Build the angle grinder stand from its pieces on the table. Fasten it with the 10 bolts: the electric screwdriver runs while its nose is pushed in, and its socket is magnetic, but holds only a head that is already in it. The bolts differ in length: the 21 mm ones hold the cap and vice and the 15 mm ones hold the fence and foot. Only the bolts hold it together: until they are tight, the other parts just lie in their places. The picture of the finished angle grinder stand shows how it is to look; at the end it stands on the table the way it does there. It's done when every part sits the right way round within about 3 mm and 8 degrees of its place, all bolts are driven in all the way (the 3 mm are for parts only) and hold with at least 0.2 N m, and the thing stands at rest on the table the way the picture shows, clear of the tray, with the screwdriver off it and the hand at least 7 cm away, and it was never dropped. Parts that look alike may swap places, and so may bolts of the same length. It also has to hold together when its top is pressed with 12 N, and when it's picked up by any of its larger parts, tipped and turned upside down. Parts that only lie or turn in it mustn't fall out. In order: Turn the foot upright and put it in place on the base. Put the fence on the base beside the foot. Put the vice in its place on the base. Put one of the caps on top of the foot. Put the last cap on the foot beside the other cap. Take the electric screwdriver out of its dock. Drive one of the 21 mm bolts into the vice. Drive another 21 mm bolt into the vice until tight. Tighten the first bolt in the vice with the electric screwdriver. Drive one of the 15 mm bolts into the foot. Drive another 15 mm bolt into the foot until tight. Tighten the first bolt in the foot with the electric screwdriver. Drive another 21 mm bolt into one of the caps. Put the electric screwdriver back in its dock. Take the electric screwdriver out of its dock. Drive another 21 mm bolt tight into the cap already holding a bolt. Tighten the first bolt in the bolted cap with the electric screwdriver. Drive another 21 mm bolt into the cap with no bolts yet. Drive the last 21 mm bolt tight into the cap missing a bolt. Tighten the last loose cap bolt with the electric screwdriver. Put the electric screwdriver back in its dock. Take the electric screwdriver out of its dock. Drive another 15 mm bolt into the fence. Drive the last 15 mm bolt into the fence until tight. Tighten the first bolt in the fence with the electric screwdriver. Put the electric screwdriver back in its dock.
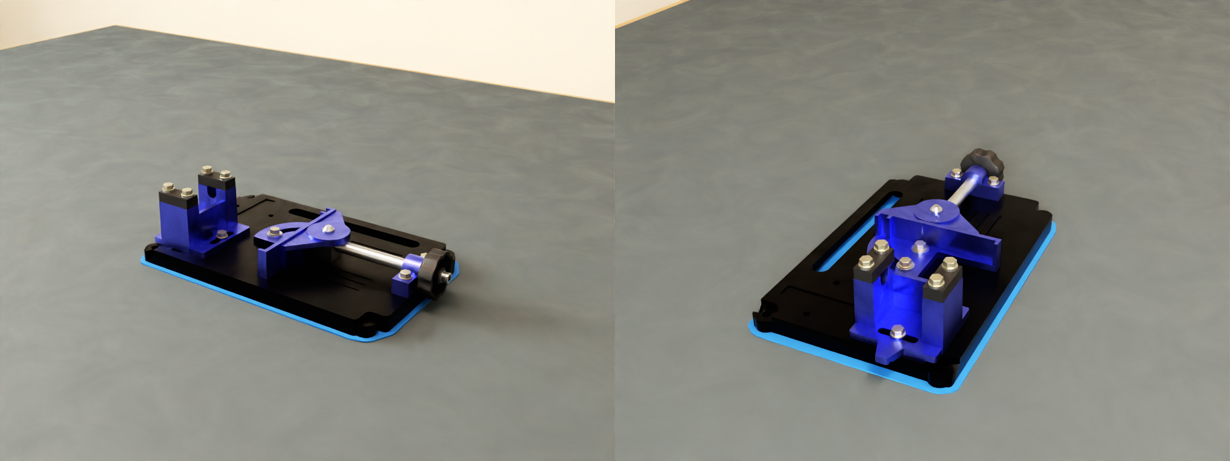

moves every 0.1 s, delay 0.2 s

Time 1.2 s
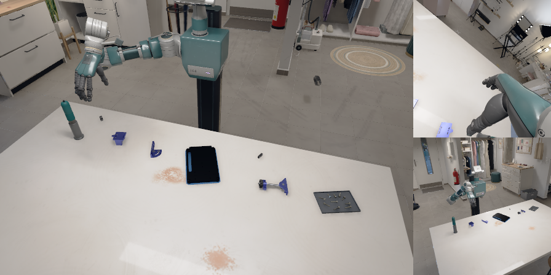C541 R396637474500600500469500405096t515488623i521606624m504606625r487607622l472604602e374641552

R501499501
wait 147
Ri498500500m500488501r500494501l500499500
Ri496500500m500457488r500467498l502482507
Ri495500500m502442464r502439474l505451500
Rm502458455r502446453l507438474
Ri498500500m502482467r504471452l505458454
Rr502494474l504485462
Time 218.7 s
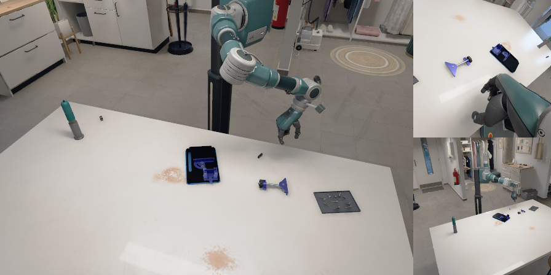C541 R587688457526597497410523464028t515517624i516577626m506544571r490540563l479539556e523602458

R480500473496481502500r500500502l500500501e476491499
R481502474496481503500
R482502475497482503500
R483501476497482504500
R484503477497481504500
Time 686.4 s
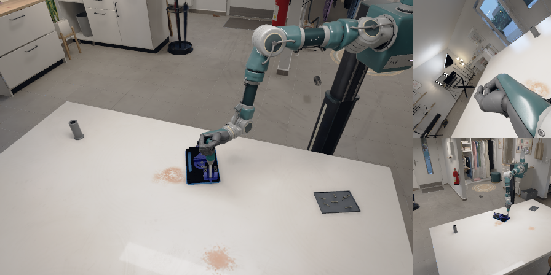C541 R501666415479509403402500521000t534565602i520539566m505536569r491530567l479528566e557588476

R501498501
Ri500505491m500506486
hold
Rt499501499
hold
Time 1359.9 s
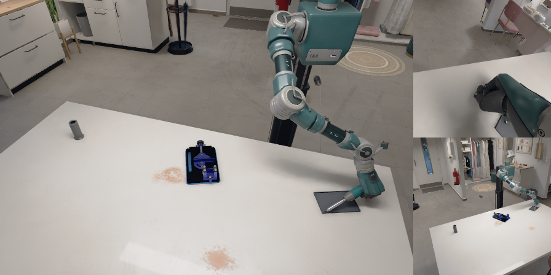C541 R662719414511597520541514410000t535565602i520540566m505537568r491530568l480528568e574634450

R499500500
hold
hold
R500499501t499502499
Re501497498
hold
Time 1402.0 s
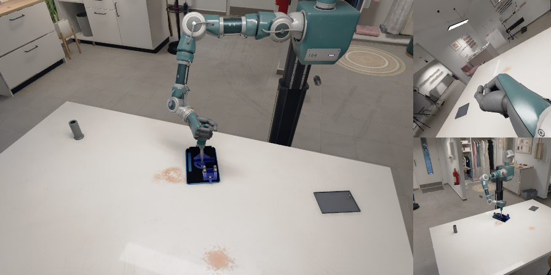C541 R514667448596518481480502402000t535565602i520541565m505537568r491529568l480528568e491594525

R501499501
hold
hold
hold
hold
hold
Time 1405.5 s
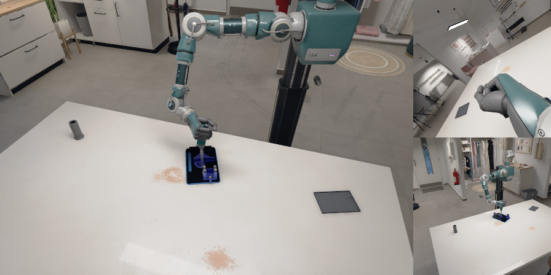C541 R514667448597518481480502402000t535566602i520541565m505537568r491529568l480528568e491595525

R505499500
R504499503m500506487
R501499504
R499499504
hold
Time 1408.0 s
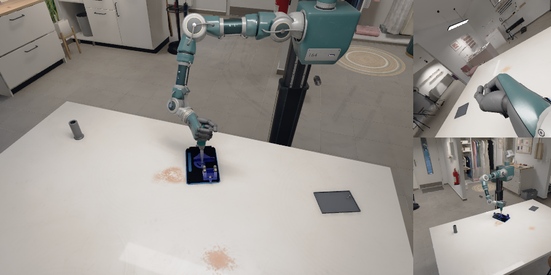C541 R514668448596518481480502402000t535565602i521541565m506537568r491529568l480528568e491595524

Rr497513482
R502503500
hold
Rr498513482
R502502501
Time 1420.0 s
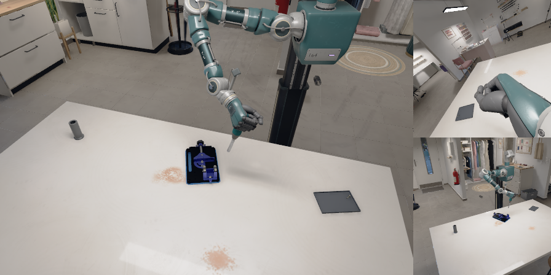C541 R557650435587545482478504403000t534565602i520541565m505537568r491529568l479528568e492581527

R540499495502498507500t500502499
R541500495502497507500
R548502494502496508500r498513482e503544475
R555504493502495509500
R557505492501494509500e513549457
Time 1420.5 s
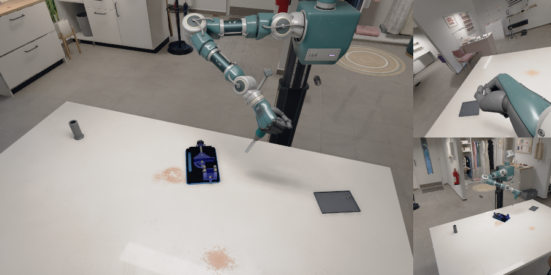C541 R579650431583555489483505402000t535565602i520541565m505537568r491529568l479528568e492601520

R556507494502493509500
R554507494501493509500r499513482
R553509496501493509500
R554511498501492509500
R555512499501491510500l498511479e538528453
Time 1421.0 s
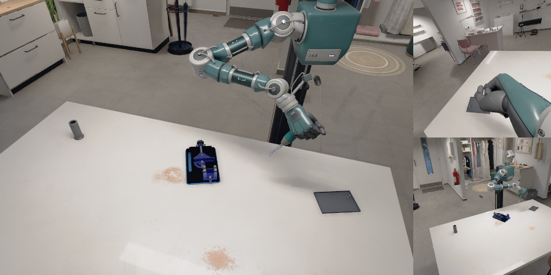C541 R607655427575566499494506400000t535565602i520541565m505537568r491529568l480528568e502625497

R556513500501491510500
R555514501500491510500
R554515504500490510500e545516461
R553515505499490510500
R553517506499489510500
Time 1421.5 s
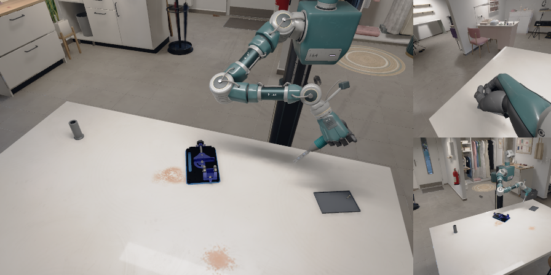C541 R634662427563577511509507401000t535565602i520541565m505537568r491529568l479528568e524638475

R553519508499488510500e548506470
R551521509498488511500m500506488r498513483
R549523510498487511500
R546526511498487511500
R544529512497486511500t499502498e546500484
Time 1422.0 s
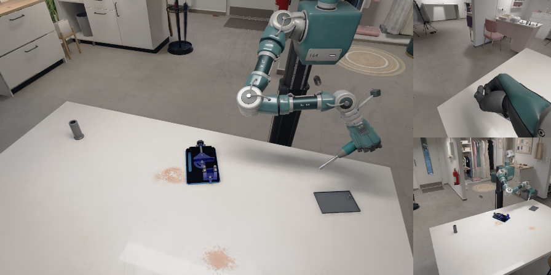C541 R659674431546586521529508405000t535565602i520541565m505537568r491529568l480528568e549642461

R542533513496486512500
R539536514496485512500
R534540516495485512500
R527543518495484512500t499501499i500505490l499511479e538503500
R519546519495485511500
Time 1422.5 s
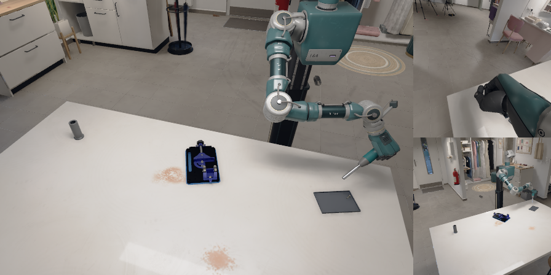C541 R679692437522594525550511414000t535566601i520541565m505537568r491529568l480528568e572644456

R511543516495487510500t499501500
R503537513496491507500
R499528509497495504500l498511479e507513512
R498521505498498502500
R499513503r497513482
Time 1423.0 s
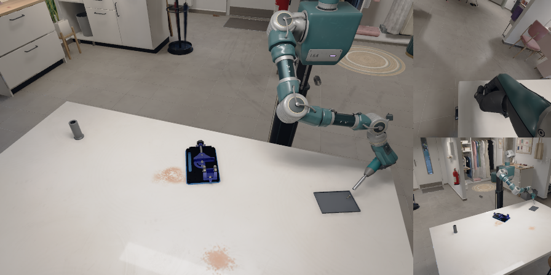C541 R683712444504597522565514425000t534565602i521541565m506537568r491530568l480528568e583648460

R500506501
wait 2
R500498501499500501500
hold
Rt500502499
hold
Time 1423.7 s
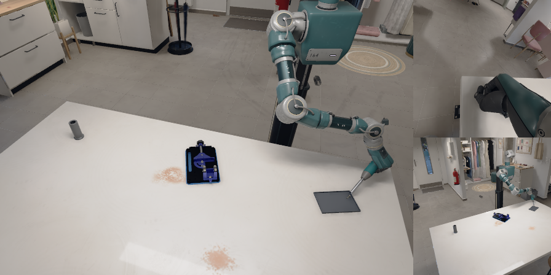C541 R683716445504598521565514425000t535565602i521541565m506537568r491529568l480528568e583650461

Rr498513482
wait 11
Rt499502498
hold
Rm499506488
Ri499505490
hold
hold
Rt499502500
hold
Rr499513482
Rt499502499
hold
hold
hold
hold
hold
Rr498513482
hold
hold
R500499501t499502498
R501501501499501501500l498511479
R501502501499502501500i500505490
R501503502
R500503501
R500503501
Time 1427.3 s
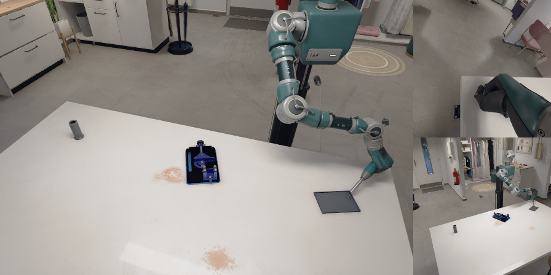C541 R683717445504598521564514424000t534566602i520541565m505537568r491529568l480528568e584651462

R500502501t500501499
R500502501
Rr497513483
R500498500
hold
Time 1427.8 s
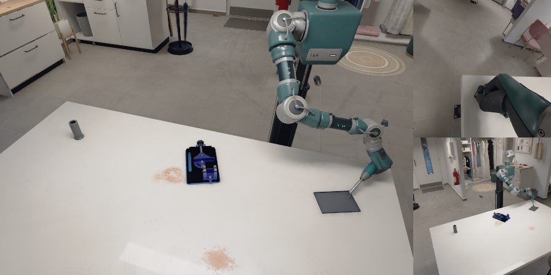C541 R683719445503598521564514424000t535565601i520541565m505537568r491529568l480528568e584651463

hold
hold
Rr498513482
hold
R500499501
hold
Rm500506487
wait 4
Rr499513482
hold
hold
Rt499501500
hold
hold
Rt499502499
Rr498513482l499511479
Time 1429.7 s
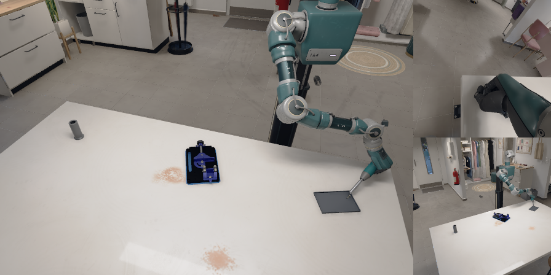C541 R683718445503598521564514424000t534565602i521541565m506537568r491529568l480528568e584651462

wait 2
Rl498511479
R500499500
R500499497r497513483e501502502
R499500495i499505490
R498500495e500506505
R497500497
R498500498
R499500498
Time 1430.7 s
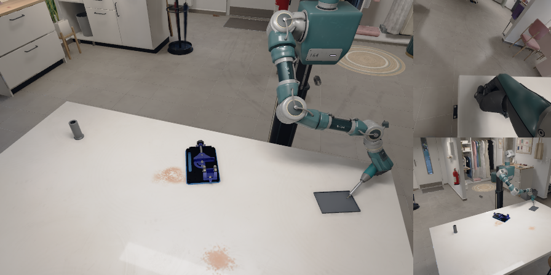C541 R683719443503598521563514424000t534565602i520541565m505537568r491529568l480528568e584653464

R500500498
R500500498
R499500498r498513482
R499499498
R498499499t500502498
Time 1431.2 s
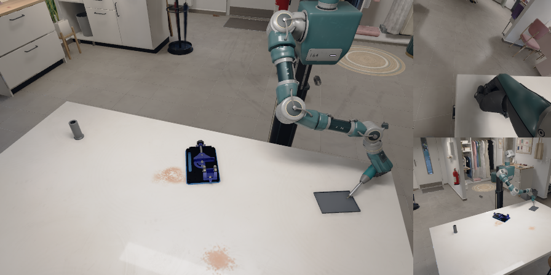C541 R682719441503598521563514424000t534565602i520541565m505537568r491529568l480528568e584653464

R497499499
R495499498
R494499496
R493499496
R493499496r499513482
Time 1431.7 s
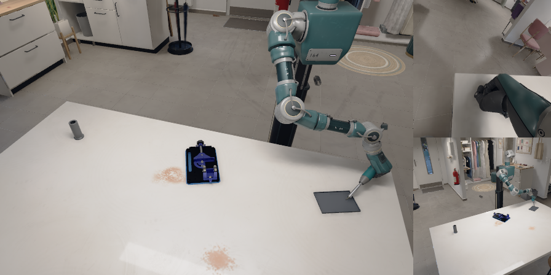C541 R680719440503598521564514424000t535566601i520541565m505537568r491529568l480528568e582653464

R493499496
R494499496
R494499496t499501500
R494500496
R493500495i500505490
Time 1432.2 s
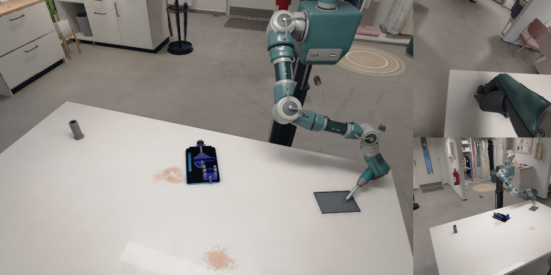C541 R677719438503598521564514424000t535566601i520541565m505537568r492529568l480528568e579652463

R495500496m499506488
hold
Rr498513482
R500499501
hold
hold
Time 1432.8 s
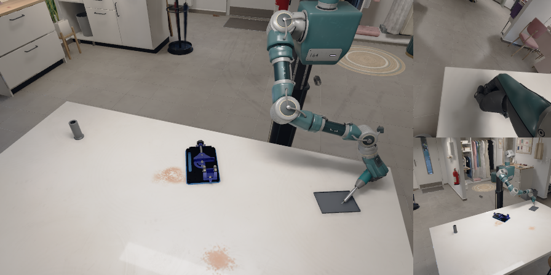C541 R675720436503598521564514424000t534565602i520541565m505537568r491529568l480528568e578652463

hold
hold
Rt499502499
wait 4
Rr497513483
hold
hold
hold
R501499500
Rt500502498m500506488
R500499500r498513482
R499499500
R498499500
R498499500
R497499500t499501499
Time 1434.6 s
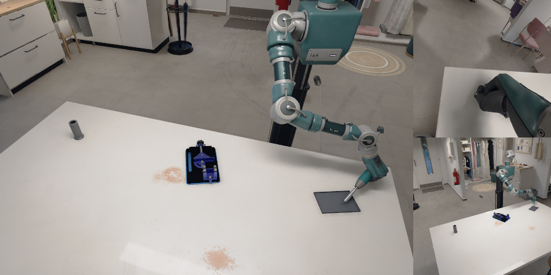C541 R674720435503598521564514424000t535566601i521541565m505537568r491529568l480528568e577652462

R497499499
R497499498
R496499497r499513482
R495499496
R493499496t499501500
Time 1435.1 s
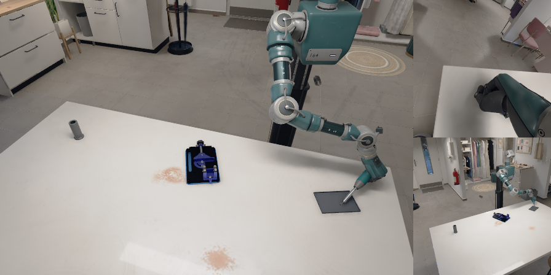C541 R673719434503598521564514424000t535565601i521541565m506537568r491529568l480528568e576652462

R493499496l498511480
R494499496
hold
hold
hold
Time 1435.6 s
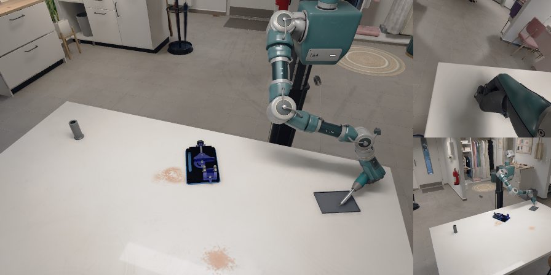C541 R670719432503598521564514424000t534565602i521541565m506537568r492529568l480528568e574651462

Rr498513482
Rt500502499
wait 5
Rr497513482
hold
hold
hold
hold
Rt499502499
hold
Ri499505490m499506487
R501499500r498513482
R501499499500500501500
hold
R499499500
R498499501
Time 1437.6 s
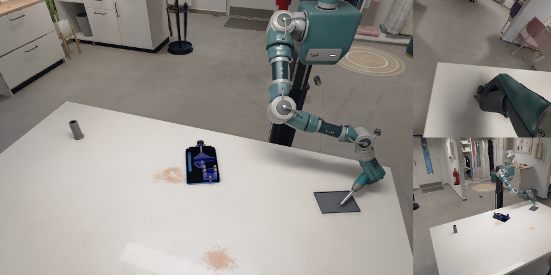C541 R670719432503598521563515424000t535565602i520541565m505537568r491529568l480528568e574651462

R498499501
R498499500
R497499500r499513483l499511479
R497499499
R498498499
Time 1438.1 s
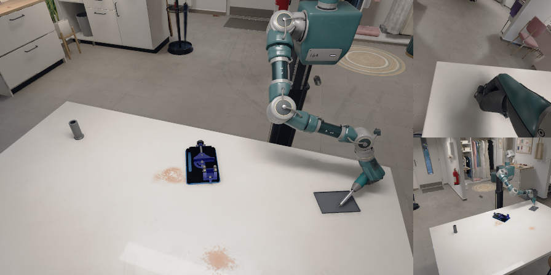C541 R669719432503598521563515424000t535565602i520541565m505537568r491529568l480528568e573651462

R497498498
R496499497
R495499496
R495499496
R495499497
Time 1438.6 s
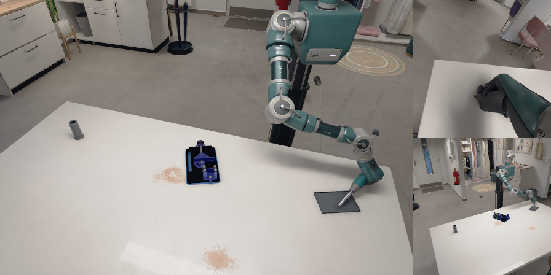C541 R667719430503598521564515424000t535565602i520541565m505537568r491530568l480528568e572650461

R494499497
R496498498
hold
Rl498511480
Rr498513482
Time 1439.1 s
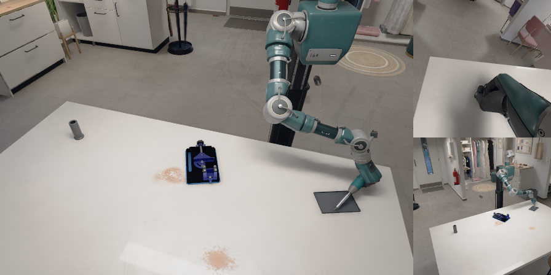C541 R664719429503598521563515424000t535565602i520541565m505537568r491530568l480528568e570650461

hold
Rm500506488
Ri500505490
hold
Rt499501498
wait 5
Rt500501500
hold
hold
hold
hold
R500500500t499502500
R500500499
R499500499r497513482
R499499499
R497500500
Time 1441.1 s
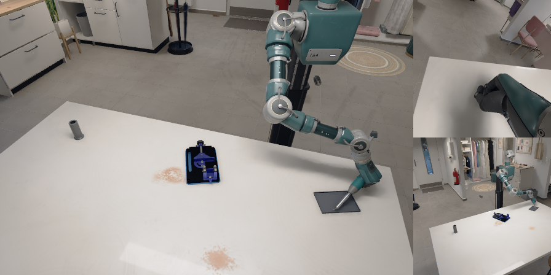C541 R664719428502598521563515424000t535565602i521541565m506537568r491529568l480528568e570650461

R497500500
R497499499
R497498498
R496498497t500502498r498513482
R497499498
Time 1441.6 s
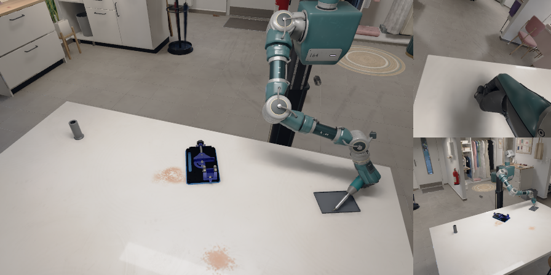C541 R663720428502598521563515424000t535565602i521541565m505537568r491529568l480528568e569650461

R501500494500504500500
R508500485500511500500l499511479
R512499478500515500500t499502499
R511499476499515500500
R506499479499513500500e516498498
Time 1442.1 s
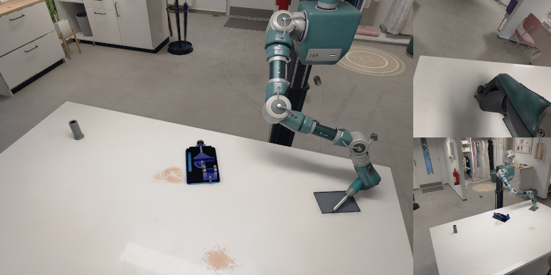C541 R664720423504598521556515418000t535566602i521541565m505537568r491529568l480528568e573650461

R502500485499510500500
R499499491500507500500
R496499496r499513482
R495498499l498511480
R494499500
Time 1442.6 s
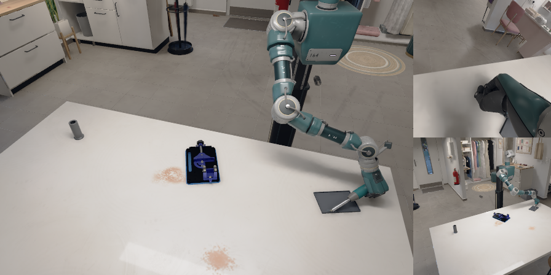C541 R666720414508598520540515410000t535566602i521541565m506537568r491529568l480528568e577650461

R494499500
R495499501
R496499501
R498499501500501500500
Rt499501499
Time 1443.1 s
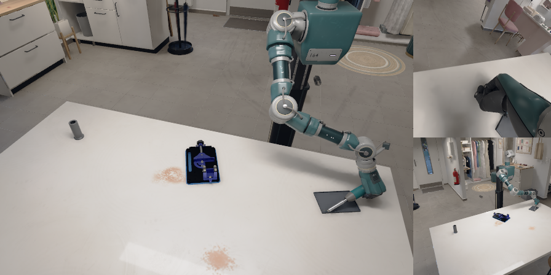C541 R663720414508598519540515410000t535566602i521541565m506537568r492529568l480528568e574650461

R501499501m499506487r498513483
hold
hold
hold
hold
hold
Ri499505489
hold
Rr498513482
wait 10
R500498501499499500500
hold
R499498500
R499499500
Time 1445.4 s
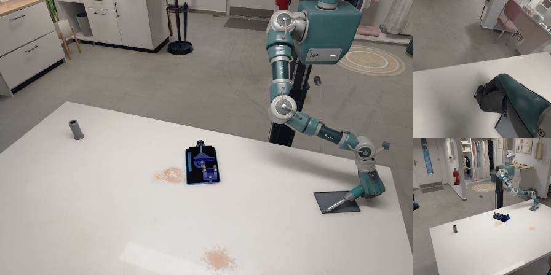C541 R662719414508598519540514409000t534565602i520541565m505537568r491529568l480528568e574650461

R498499500
hold
R499499500t500502499
R499500500
R500499501
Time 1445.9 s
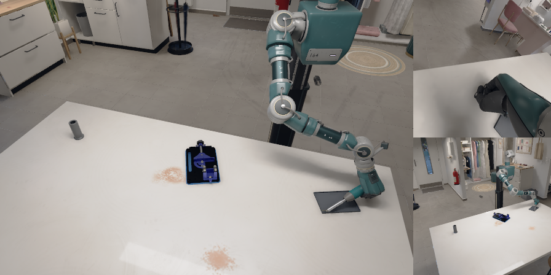C541 R662719414508598519540514410000t535565602i520541565m505537568r491529568l480528568e573650461

R500499501
hold
hold
hold
Rm500506488
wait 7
Rt499502499l499511480
hold
hold
hold
hold
Rt499501498l498511480
Ri500505490
hold
hold
Rt499501500
hold
hold
hold
Rr497513483
R500500501t500502500m499506488
Ri499505490
R499500501
R499499502
R498499502
R499499502r498513482
R499499503t499502498
